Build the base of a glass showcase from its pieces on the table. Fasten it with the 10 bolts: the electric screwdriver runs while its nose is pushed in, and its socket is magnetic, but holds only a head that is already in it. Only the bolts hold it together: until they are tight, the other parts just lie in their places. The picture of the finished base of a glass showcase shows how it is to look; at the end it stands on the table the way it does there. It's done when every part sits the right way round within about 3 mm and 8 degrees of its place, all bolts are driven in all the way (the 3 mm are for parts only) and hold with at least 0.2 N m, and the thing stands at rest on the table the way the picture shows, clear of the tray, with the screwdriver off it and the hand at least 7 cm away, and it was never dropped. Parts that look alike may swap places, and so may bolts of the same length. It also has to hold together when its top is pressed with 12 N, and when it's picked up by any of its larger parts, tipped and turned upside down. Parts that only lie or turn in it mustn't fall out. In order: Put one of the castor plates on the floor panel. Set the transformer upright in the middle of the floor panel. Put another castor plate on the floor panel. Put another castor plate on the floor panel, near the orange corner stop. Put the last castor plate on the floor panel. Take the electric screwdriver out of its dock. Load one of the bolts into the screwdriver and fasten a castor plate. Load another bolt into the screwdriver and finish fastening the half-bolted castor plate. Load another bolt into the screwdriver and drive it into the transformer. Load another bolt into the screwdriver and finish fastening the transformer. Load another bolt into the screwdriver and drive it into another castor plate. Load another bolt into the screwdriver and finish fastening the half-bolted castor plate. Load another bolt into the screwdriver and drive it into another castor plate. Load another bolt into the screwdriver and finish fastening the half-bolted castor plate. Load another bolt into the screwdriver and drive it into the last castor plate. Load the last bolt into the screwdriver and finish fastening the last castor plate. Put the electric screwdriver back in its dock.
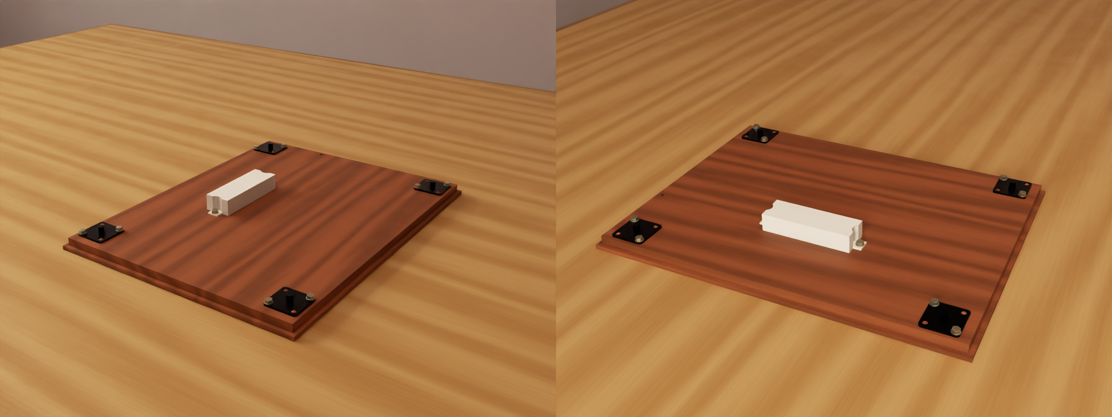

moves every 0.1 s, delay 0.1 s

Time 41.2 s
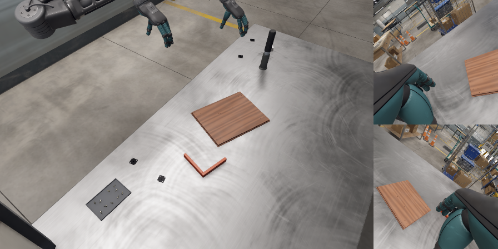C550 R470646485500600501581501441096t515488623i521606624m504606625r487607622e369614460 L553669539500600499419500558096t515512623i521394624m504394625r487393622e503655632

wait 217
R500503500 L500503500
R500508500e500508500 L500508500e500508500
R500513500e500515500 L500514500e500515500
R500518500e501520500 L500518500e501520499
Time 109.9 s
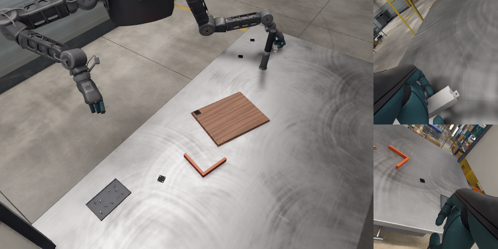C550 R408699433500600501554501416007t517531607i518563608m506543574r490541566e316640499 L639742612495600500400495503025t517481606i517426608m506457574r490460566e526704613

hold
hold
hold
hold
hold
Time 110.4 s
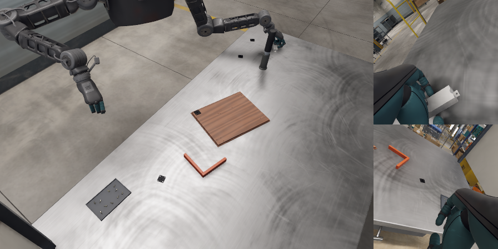C550 R408699433500600501554501416007t517531607i518563608m506543574r490541566e316640499 L639743612500600500400500502025t517481606i516425608m506457574r490460566e525704613

hold
hold
hold
hold
Li499499500
hold
hold
hold
hold
hold
hold
hold
Li500501500
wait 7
L500500500500501500500t500499500i500501500
L500500499500504500500t500497500i501504499m500500499r500500499
L501500499500505500500t500494499i501506498m500500497r500500497
Lt500500501i500499500m500500501r500500501
Lt500502500
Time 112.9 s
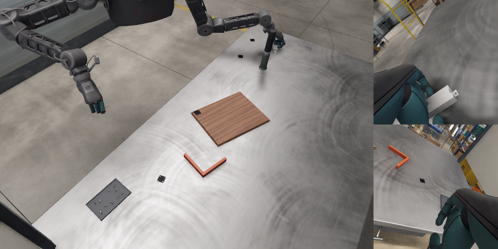C550 R408699433500600501554501416007t517531607i518563608m506543574r490541566e316640499 L639743612500600500400500506020t517478606i517430606m506457572r490460564e525704614

Lr500500502
Lt500499500i500501501
Lt500496499i500504499m500500499r500500499
Lt500493499i501507498m500500497r500500497
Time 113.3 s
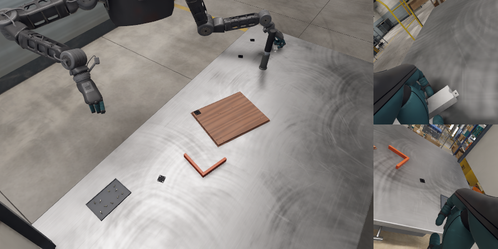C550 R408699433500600501554501416007t517531607i518563608m506543574r490541566e316640499 L639743612500600500400500507022t517479606i517428608m506457574r490460566e525704614

Lt500492498i501508497
Lt501494499i501506499m500500497r500500497
Lt501496499m500500497r500500497
Lt501496499i501503500m500500497r500500497
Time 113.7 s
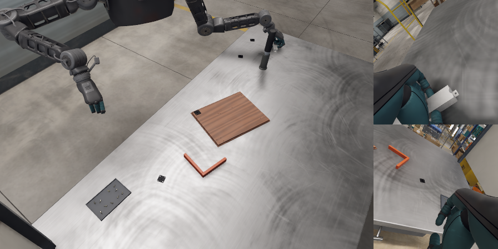C550 R408699433500600501554501416007t517531607i518563608m506543574r490541566e316640499 L639743612500600500400500507011t517472605i518435606m506457571r490460563e525704614

Lt501495499i501505499m500500497r500500497
Lt501493499i501506499m500500497r500499497
Li501507498m500500497
Lt501493498m500500497r500499498
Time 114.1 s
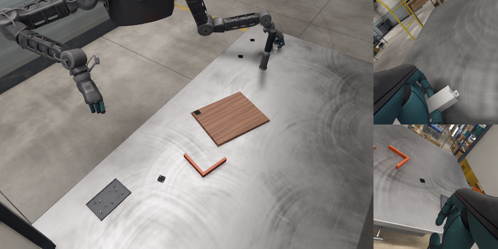C550 R408699433500600501554501416007t517531607i518563608m506543574r490541566e316640499 L639743612500600500400500507010t517471606i518435607m506457567r490459559e525704614

Lr500499498
Lm500499498
L500499500r500499499
L500497500m500499499r500499499
L501493499m500499499
